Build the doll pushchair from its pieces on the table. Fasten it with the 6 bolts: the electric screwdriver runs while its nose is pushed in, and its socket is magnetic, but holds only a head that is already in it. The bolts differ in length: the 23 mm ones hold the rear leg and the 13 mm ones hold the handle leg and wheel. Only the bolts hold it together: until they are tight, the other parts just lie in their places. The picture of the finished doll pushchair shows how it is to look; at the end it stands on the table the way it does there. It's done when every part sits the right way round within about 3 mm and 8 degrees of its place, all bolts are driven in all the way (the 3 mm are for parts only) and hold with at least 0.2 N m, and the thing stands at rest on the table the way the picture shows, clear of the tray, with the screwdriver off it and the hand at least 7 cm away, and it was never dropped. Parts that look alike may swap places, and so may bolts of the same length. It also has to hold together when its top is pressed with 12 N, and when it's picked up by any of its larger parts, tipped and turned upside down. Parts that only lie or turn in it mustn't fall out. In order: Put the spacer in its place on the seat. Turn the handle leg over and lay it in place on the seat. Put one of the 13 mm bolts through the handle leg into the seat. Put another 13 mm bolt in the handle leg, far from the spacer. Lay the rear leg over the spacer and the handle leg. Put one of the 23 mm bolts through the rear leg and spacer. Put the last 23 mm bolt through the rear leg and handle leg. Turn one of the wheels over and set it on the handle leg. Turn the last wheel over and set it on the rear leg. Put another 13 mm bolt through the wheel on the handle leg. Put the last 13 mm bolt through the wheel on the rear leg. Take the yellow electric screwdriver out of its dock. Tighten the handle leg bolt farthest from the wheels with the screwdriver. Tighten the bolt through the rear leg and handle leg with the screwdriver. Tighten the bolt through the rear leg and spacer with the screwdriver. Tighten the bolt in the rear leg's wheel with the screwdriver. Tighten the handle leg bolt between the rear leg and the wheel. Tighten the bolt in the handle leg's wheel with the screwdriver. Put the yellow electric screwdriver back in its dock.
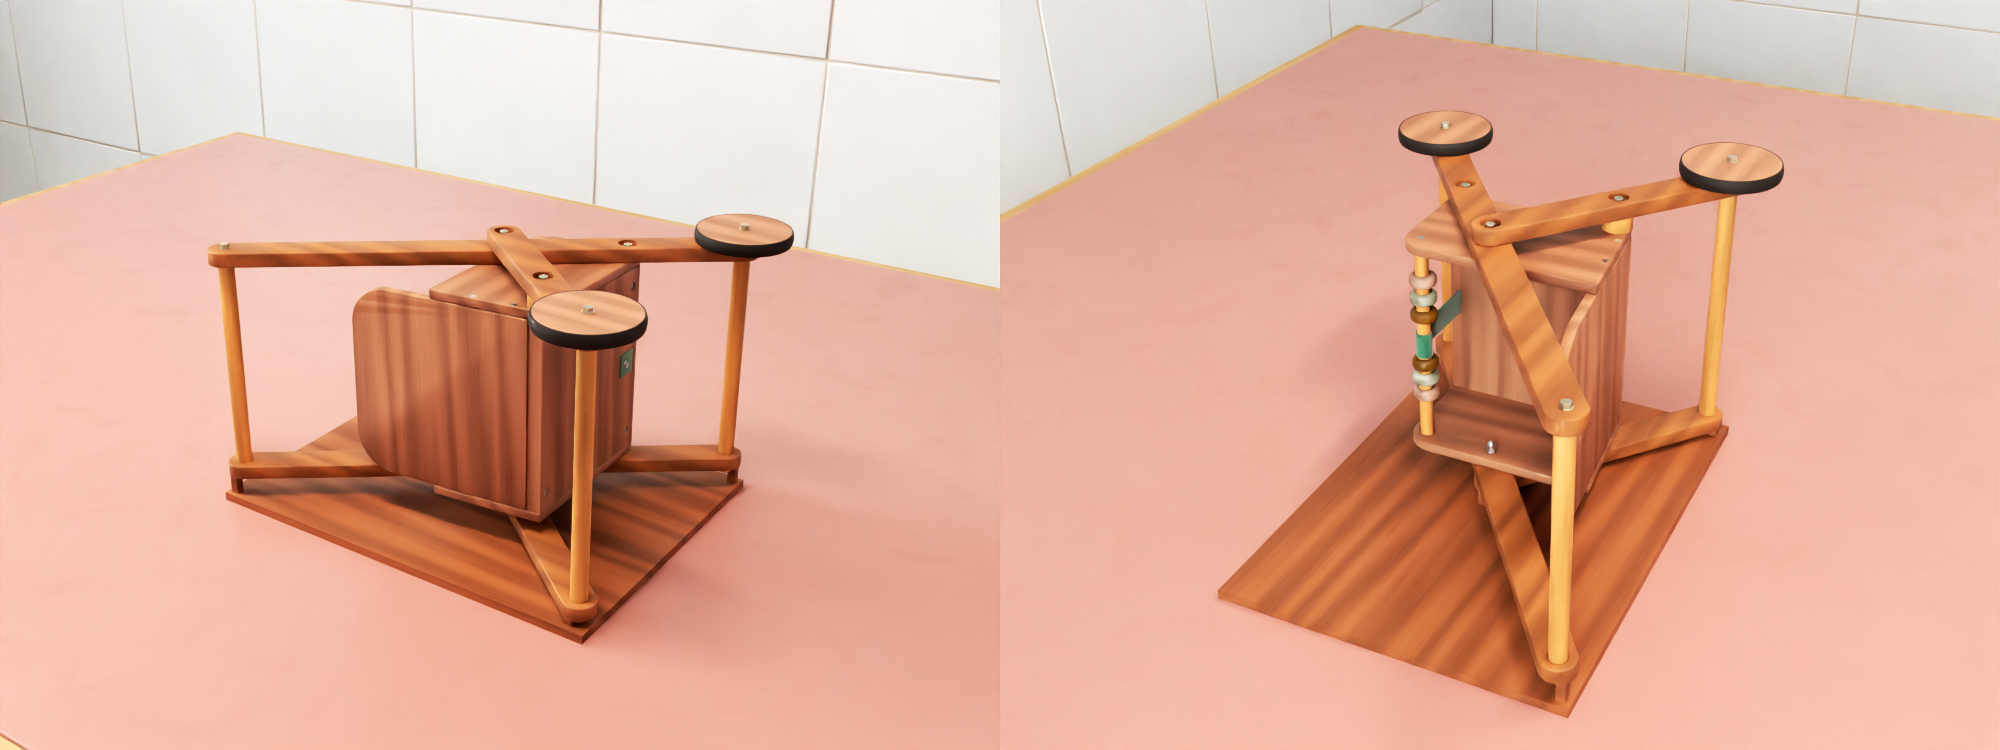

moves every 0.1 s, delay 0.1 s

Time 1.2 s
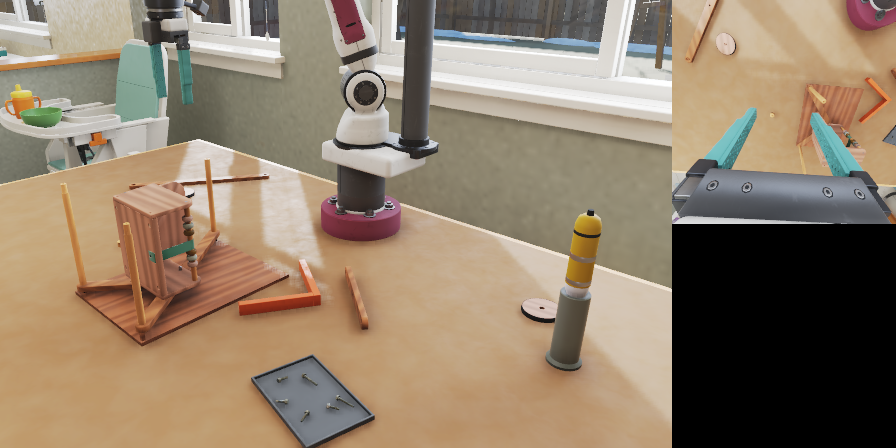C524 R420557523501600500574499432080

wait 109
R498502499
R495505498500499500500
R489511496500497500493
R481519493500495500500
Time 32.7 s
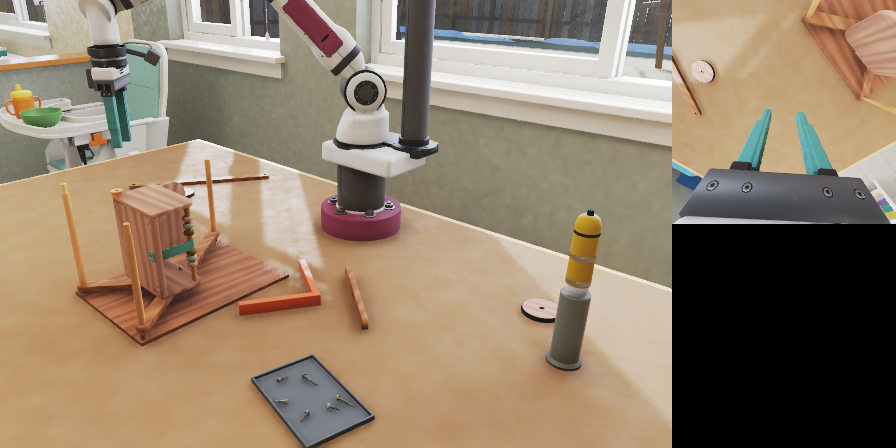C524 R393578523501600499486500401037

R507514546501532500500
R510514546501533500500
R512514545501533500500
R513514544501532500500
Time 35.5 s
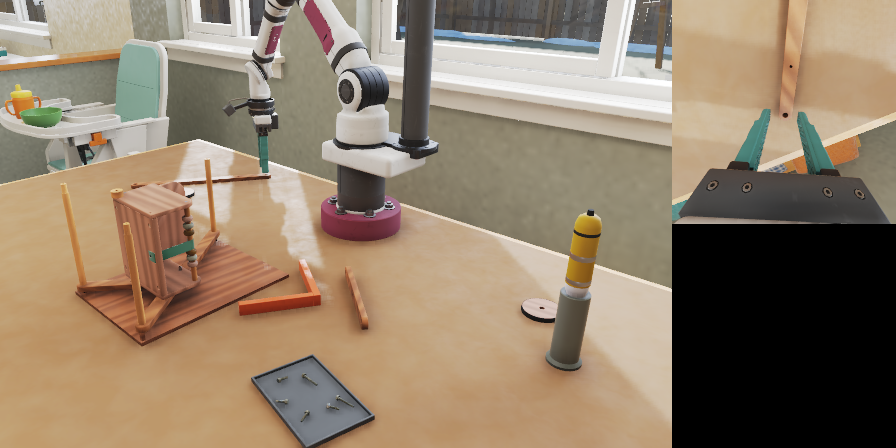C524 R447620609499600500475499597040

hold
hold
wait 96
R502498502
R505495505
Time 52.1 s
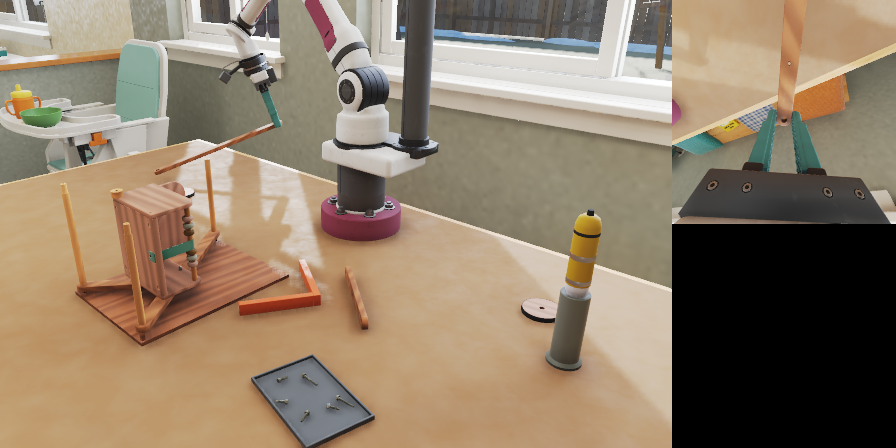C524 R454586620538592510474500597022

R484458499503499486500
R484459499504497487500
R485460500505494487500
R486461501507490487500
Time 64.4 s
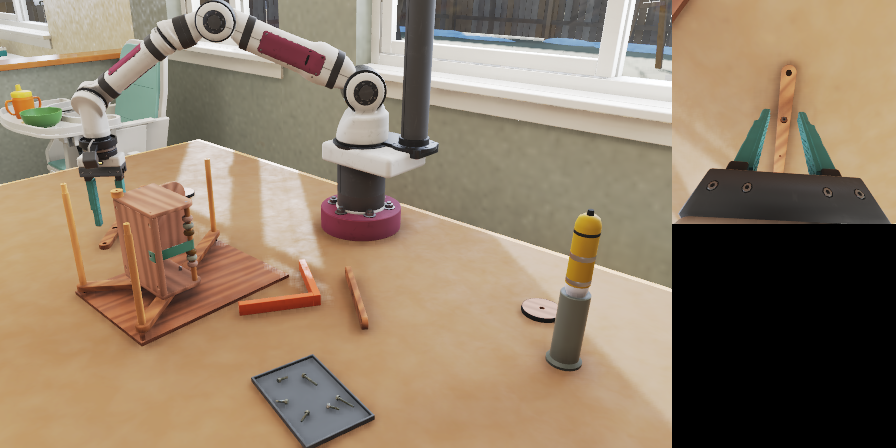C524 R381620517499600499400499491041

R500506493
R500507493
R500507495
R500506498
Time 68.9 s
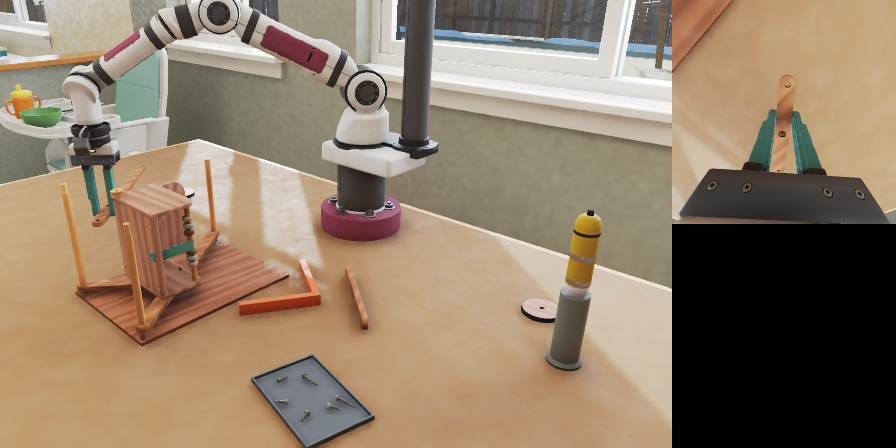C524 R382606508497600501400497492022

R506464475501501501500
R506465476501501501500
R506466477501501501500
R507467477501501501500
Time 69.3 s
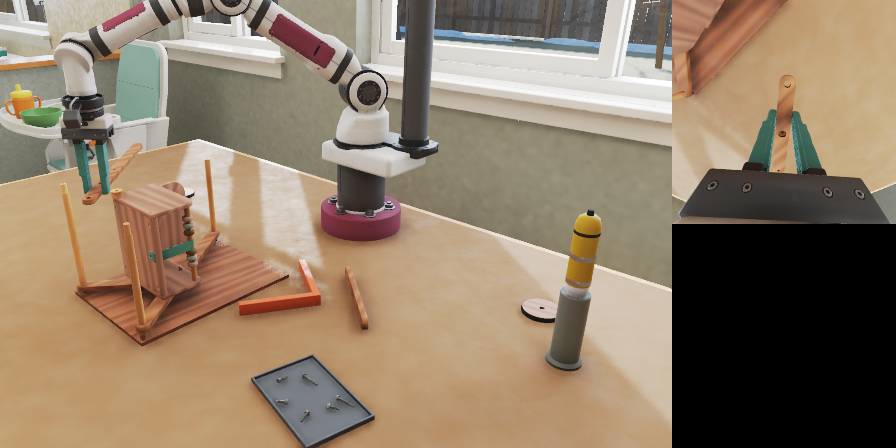C524 R384593499495600502400496494022

R509468477501502501500
R511468476501502501500
R512470475501501502500
R513471473501501502500
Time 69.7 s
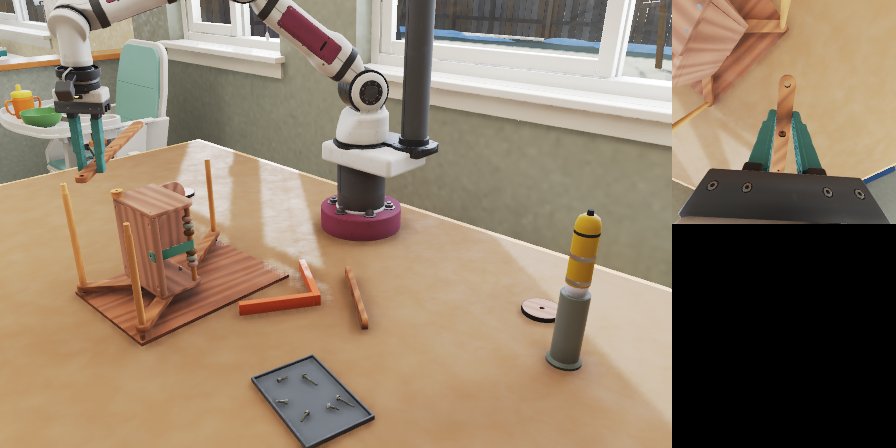C524 R389578487492600504400492496022

R514471472500502502500
R515472470500502502500
R518476469500502502500
R520480469500502503500
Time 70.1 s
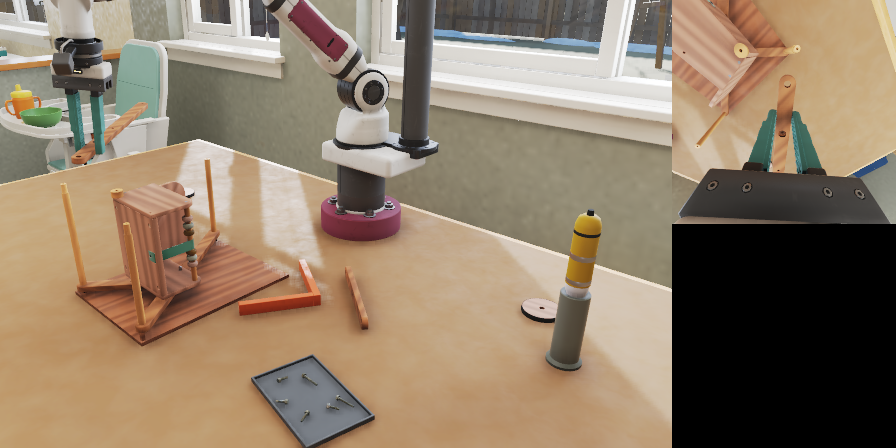C524 R395567476489599505401489499022

R524485468500502503500
R526489467499502503500
R526495468499502503500
R526501470499502503500
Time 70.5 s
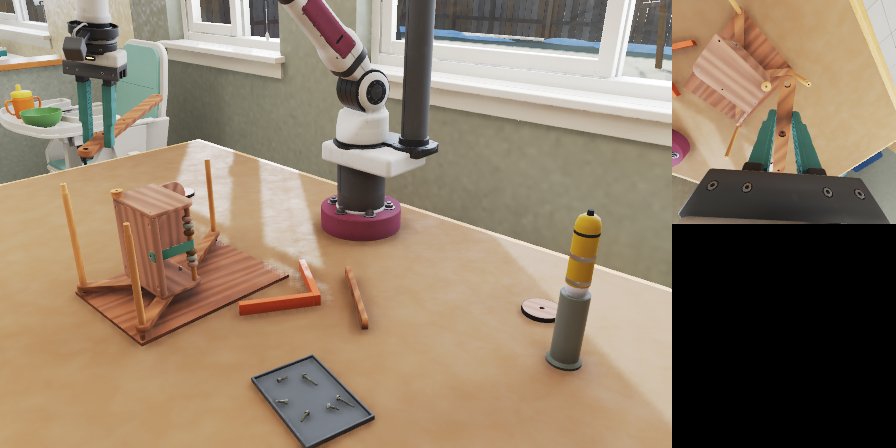C524 R406563462484599505401484502022

R527507472498502504500
R527513474498502504500
R528516474498503503500
R528517476498503503500
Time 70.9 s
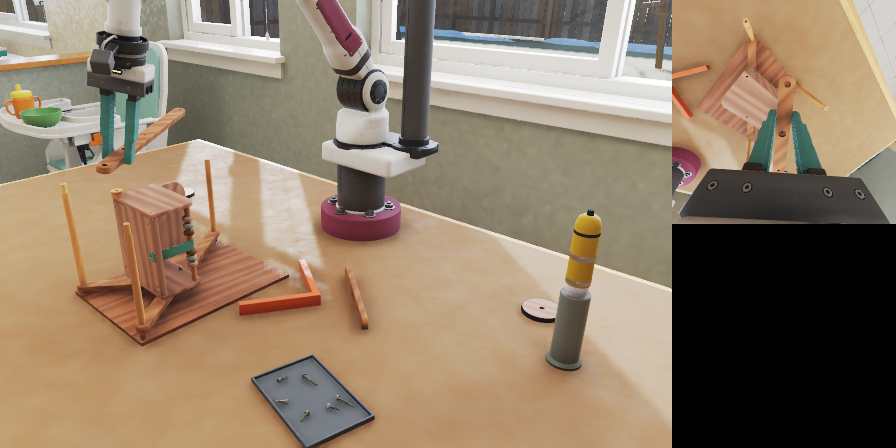C524 R418567451478598503403478507022

R527517481498502502500
R525515486498501502500
R517511491498500501500
R510507495499500500500
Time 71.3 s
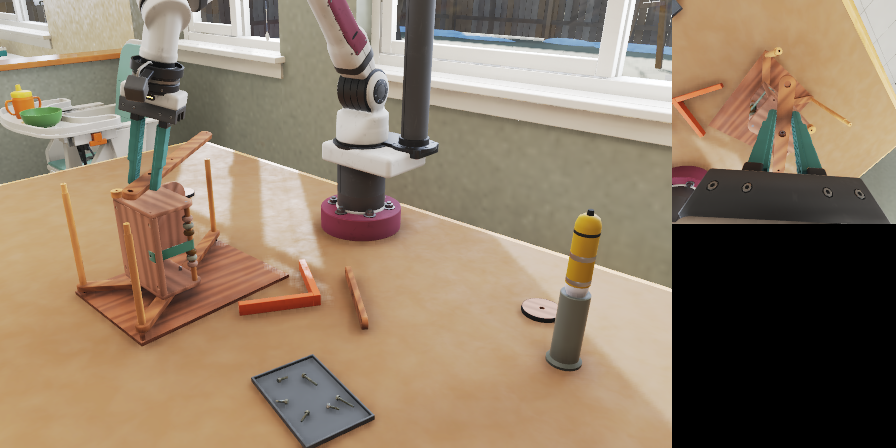C524 R428574444475597501404475509022

R504503498
hold
hold
hold
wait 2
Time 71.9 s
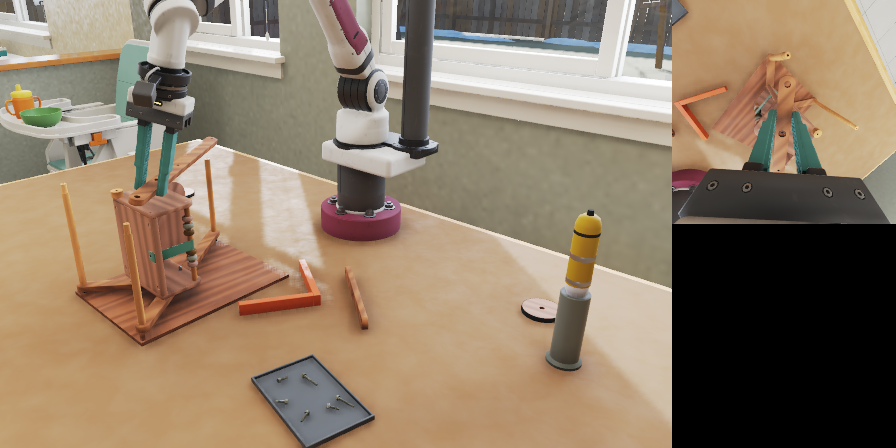C524 R429574444475597501404475509022

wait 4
R500500498
R500501496
R499502492
R499503489
R499503487
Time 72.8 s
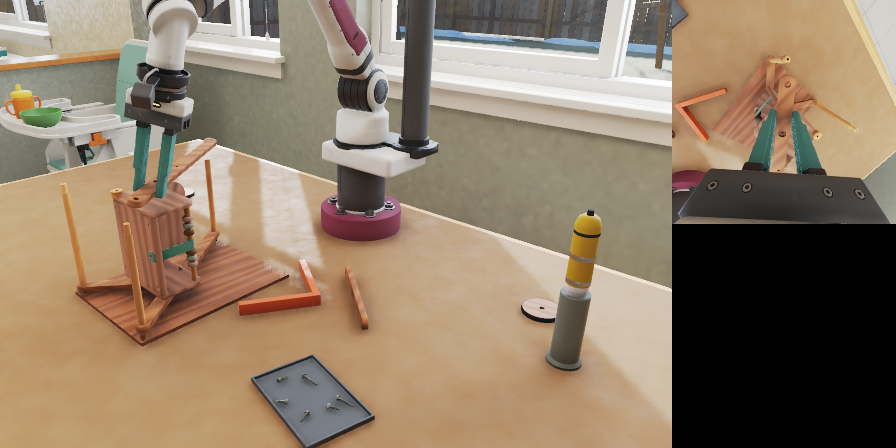C524 R428575441475597501404475510022

R498503486
R499503489
R499503493
R499502496
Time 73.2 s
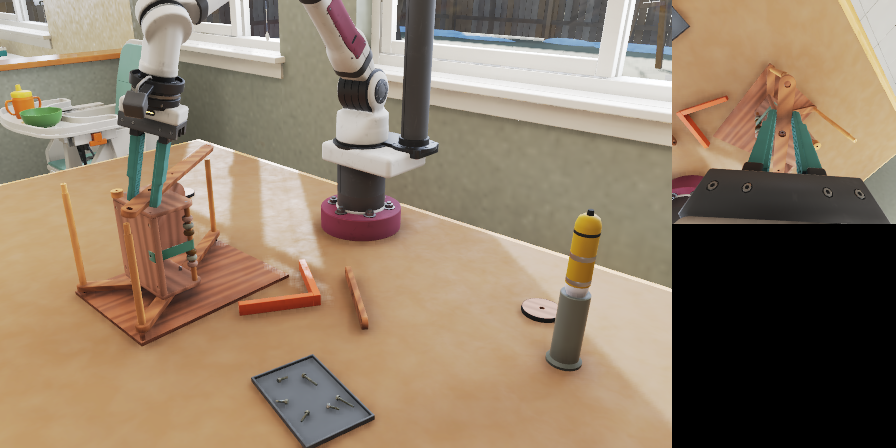C524 R428576436475597501404475510022

R499502498
R500502500
R500502500
R500502500
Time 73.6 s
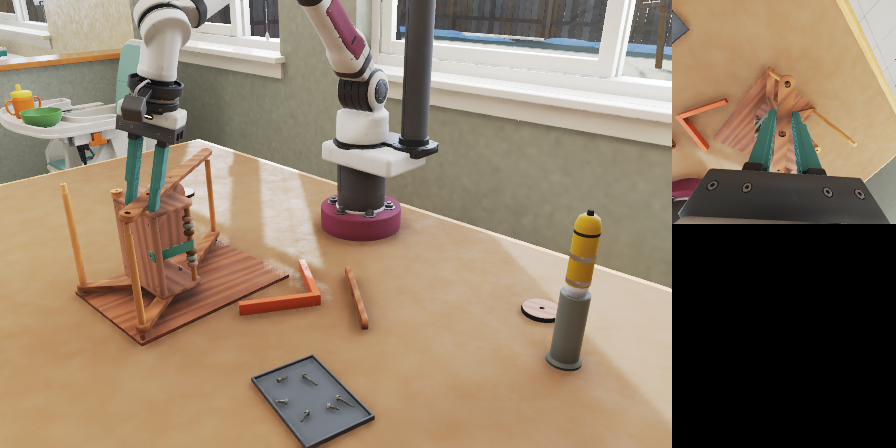C524 R428577436475597500404475509022

R501502500
R501502500
R500502500
hold
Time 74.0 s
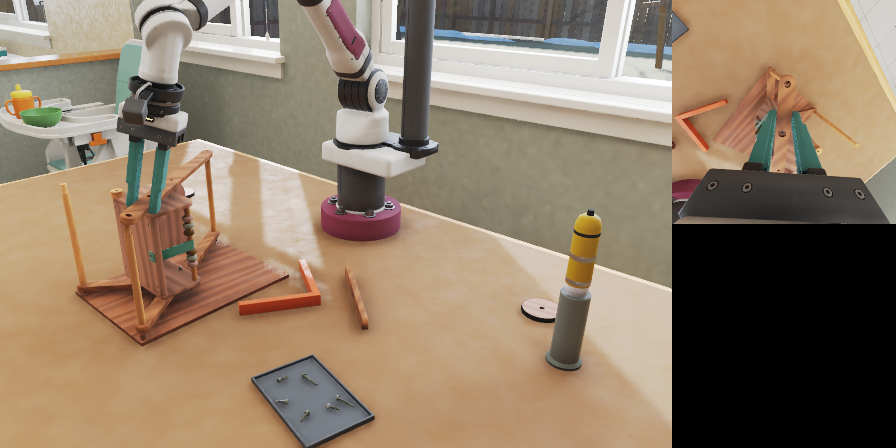C524 R428578436475597501404475509022

R500501500
R500501500
hold
hold
